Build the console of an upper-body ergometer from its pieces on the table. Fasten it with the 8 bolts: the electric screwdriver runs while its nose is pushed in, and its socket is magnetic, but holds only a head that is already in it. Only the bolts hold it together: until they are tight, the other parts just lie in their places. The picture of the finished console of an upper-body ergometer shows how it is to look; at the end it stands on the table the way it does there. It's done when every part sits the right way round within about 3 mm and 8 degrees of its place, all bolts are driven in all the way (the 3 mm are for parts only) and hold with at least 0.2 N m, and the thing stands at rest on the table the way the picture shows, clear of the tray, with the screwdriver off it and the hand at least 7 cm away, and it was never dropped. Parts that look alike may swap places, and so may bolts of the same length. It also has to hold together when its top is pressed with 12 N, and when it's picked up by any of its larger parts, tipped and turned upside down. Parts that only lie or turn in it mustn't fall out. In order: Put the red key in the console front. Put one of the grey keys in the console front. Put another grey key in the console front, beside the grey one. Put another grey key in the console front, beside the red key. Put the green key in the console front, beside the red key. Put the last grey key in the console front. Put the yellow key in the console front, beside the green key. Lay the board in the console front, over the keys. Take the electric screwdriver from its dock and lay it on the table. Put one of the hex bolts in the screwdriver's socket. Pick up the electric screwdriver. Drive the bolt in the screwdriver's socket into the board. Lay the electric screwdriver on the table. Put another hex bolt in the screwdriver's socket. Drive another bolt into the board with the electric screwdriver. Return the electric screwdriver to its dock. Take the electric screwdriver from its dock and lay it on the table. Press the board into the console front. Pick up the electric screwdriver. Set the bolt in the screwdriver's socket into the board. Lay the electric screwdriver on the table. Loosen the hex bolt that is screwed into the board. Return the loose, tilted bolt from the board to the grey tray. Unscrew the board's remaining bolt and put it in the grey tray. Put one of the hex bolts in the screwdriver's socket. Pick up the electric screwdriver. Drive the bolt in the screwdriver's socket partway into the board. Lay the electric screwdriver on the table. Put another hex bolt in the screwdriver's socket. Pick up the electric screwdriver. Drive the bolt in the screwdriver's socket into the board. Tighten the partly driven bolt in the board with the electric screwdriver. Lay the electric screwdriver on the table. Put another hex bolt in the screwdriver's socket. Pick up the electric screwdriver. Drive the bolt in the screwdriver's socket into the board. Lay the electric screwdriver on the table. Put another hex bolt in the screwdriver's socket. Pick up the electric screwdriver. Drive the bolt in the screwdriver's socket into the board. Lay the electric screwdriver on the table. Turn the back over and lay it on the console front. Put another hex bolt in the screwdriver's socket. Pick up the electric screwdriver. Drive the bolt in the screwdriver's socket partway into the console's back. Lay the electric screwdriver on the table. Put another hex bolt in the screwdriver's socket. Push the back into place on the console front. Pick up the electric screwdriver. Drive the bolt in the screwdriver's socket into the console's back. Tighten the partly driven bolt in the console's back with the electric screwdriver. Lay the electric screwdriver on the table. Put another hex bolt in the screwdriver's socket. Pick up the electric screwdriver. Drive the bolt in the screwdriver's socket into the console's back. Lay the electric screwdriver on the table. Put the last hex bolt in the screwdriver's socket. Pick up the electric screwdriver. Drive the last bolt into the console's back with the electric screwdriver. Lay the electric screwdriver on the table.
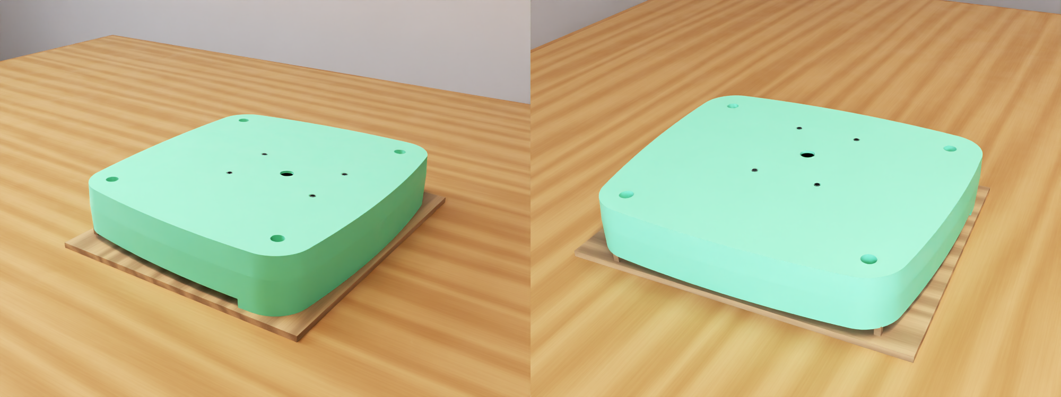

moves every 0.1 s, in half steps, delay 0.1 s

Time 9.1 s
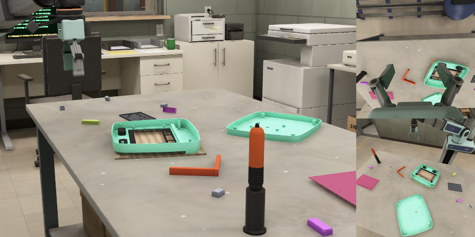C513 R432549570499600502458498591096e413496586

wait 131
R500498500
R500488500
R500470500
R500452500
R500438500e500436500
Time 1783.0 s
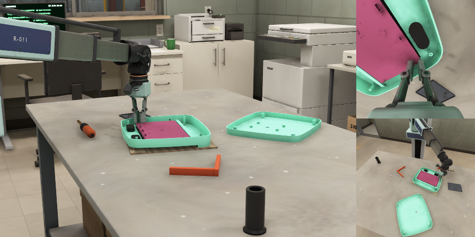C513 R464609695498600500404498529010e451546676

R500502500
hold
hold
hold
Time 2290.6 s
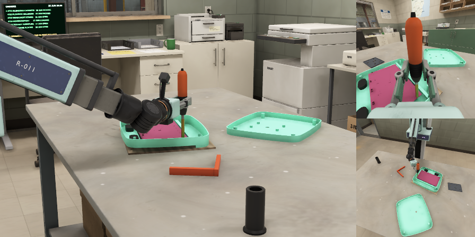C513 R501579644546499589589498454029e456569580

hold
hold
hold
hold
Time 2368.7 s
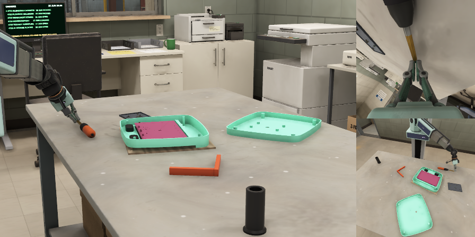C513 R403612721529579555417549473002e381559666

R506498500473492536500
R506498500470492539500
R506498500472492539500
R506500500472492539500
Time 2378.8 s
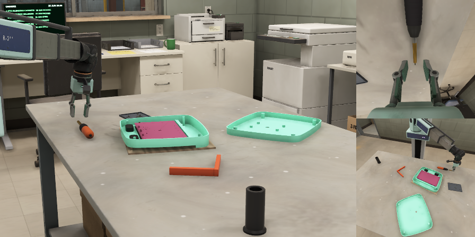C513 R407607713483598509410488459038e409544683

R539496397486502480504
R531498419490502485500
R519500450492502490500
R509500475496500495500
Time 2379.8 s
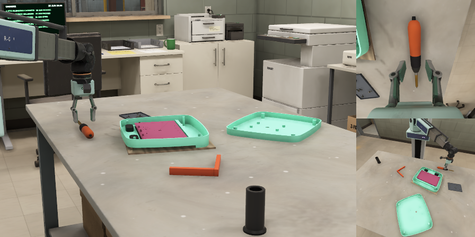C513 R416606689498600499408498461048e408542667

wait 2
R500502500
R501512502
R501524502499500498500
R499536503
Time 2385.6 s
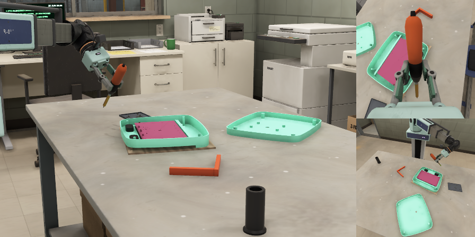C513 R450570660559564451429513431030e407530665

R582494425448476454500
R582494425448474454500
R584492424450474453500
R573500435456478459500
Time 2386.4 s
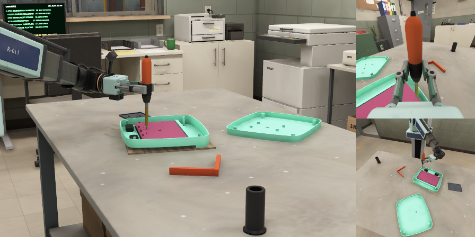C513 R476569638588501453453499412030e414561643

hold
R499508498
hold
hold
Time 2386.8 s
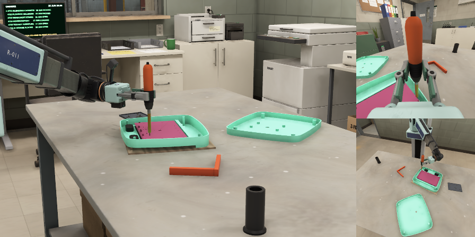C513 R477573637589499454454499411030e415565643

hold
hold
hold
hold
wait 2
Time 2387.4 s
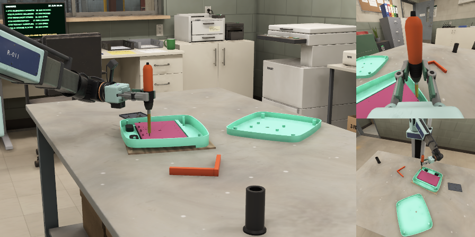C513 R477574637589499454454499411030e414565642

hold
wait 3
R500502500
R500508500
R500512500
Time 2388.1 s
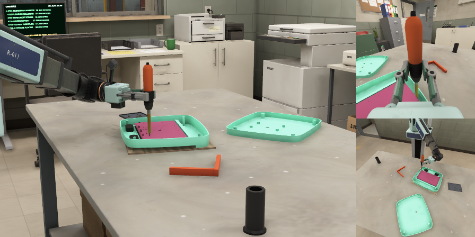C513 R477574637589499454454499411030e415565642

R497514499
R497512499
R497512499
R498510501
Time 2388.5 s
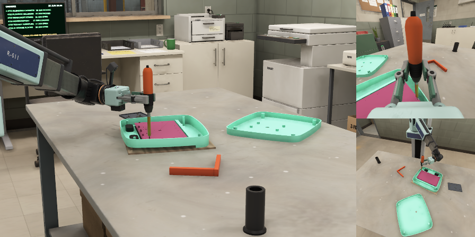C513 R477576637589499454454499411030e414567642

R500508500
R500506500
R499506498
hold
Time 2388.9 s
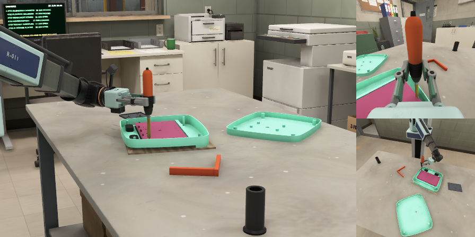C513 R477578637589499454454499411030e414569643

R500500500
hold
hold
hold
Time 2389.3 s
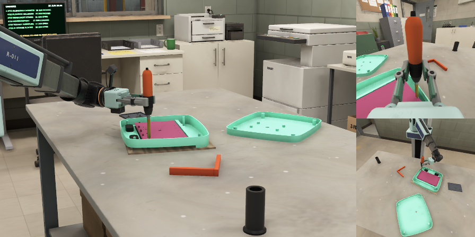C513 R477578637589499454454499411030e414569643

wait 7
R499500503
hold
R498500501
R497500499
R497500497
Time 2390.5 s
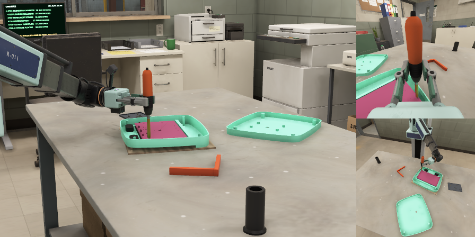C513 R476578637589499454454499411030e414569643

hold
R499500496
R501500497
R503500497
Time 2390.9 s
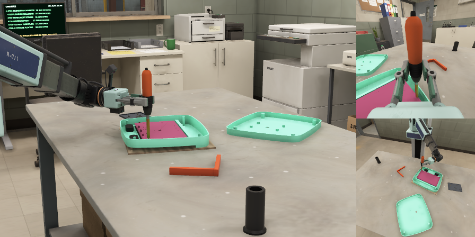C513 R476578637589499454454499411030e414569642

R504500499
hold
R503500501
R503500503
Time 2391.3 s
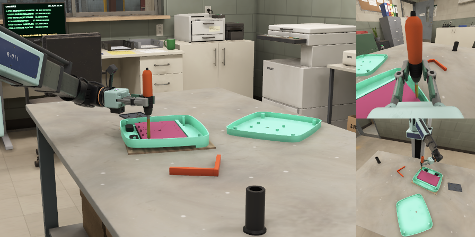C513 R476578637589499454454499411030e414569642

hold
R501498504
R499498503499500498500
hold
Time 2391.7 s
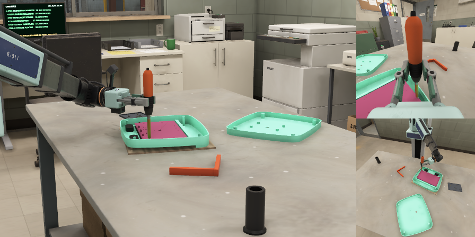C513 R477578637589499454454498411030e414569643

R497502499
hold
hold
R499500498
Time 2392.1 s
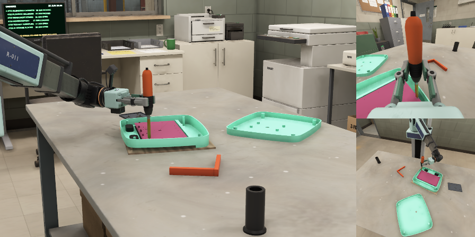C513 R476578637589498454454499411030e414569643

hold
hold
hold
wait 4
R501500502
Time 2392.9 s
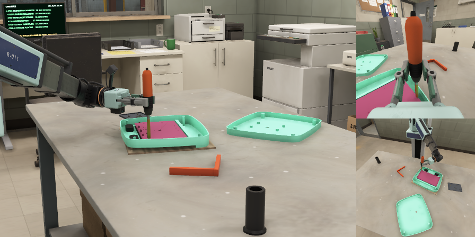C513 R476578637589498454454499411030e414569642

R503500501
R503502501
R501502502
hold
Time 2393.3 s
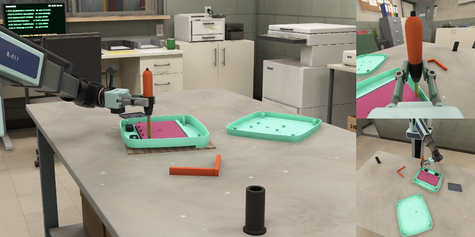C513 R477578637589499454454498411030e414569643

R499500503
R496500501
hold
R496502500
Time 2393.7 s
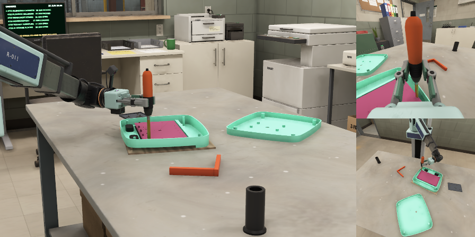C513 R476578637589498454454498411030e414570643

hold
R497502499
R499500496
R499502496
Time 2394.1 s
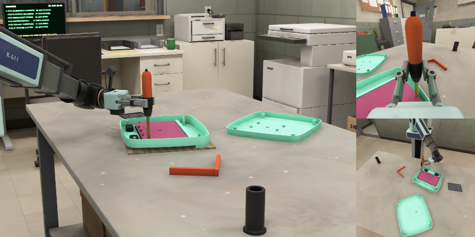C513 R476579637589498454454499411030e414570643

hold
R500502496
hold
R503500497
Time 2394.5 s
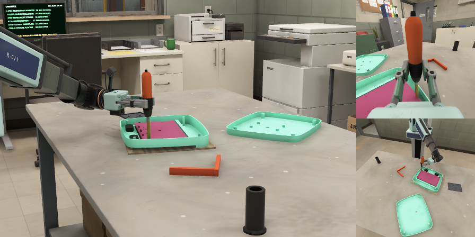C513 R476579637589498454454499411030e414570642

hold
R504500499
R504500499
R504500500
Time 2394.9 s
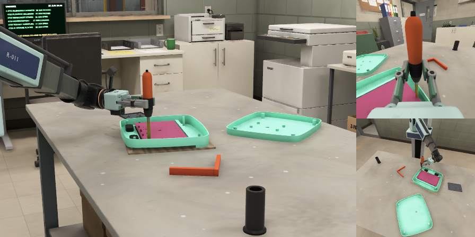C513 R476579637589499454454499411030e414570642

hold
R503500503
hold
R501500504
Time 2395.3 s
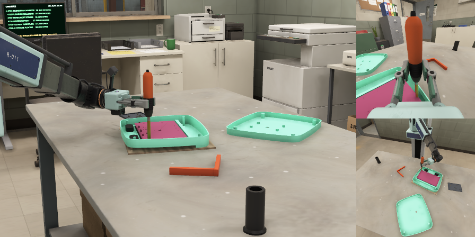C513 R477579637589499454454498411030e414570642

hold
R498500501
R497500499
hold
hold
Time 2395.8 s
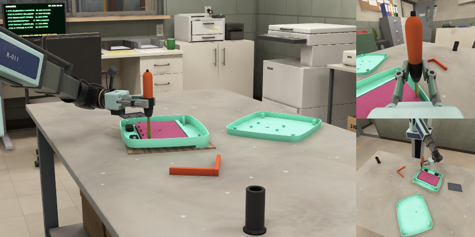C513 R477579637589498454454498411030e414570643

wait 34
R500502500
R500504500
hold
R500506500
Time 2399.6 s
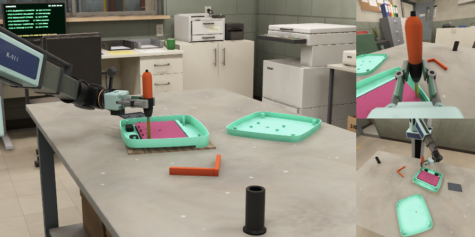C513 R476579637589498454454499411030e414570643

hold
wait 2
R500504500
R500506500
hold
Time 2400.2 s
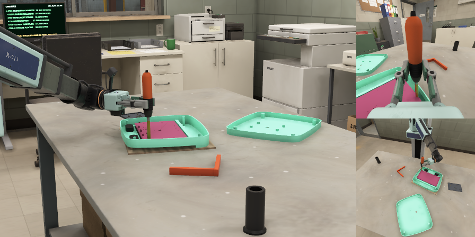C513 R476579637589498454454499411030e414571643

hold
hold
hold
hold
